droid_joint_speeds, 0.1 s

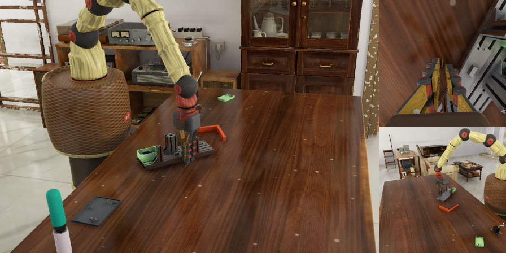R joints 30 46 18 80 -1 37 81, 595 -321 37, -3 1 -100, -93 36 4, 10. Torso joints 247. Base. Camera 1089 -1768 809, -29 87 -39, 95 30 -4

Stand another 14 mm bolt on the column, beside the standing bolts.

[0.00, 0.02, 0.03, 0.00, 0.00, -0.05, 0.00, 0.93, 0.000, 0.000, 0.000, 0.00]
